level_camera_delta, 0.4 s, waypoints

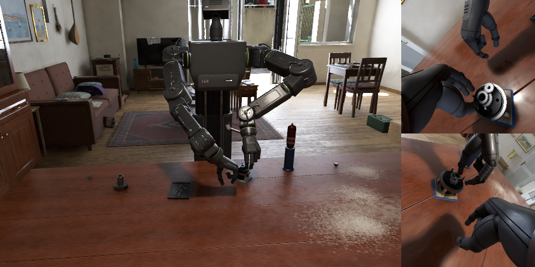R 91 536 984, 0 100 0, 97 0 25, 15, tips 12 20 104, 13 59 105, 5 37 62, -8 34 55, -18 33 50. L 178 515 1077, 0 100 -1, -8 1 100, 18, tips 12 -24 104, 20 -55 105, 5 -55 105, -9 -33 55, -18 -33 50. Base. Camera 582, 0 33 94, 100 1 0

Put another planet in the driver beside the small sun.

R500500500500500500501t500500500i500500500m500500500r500499499l500501499 L503472511500500500499t500500500i500500500m500500500r501500500l500500500 B500500500
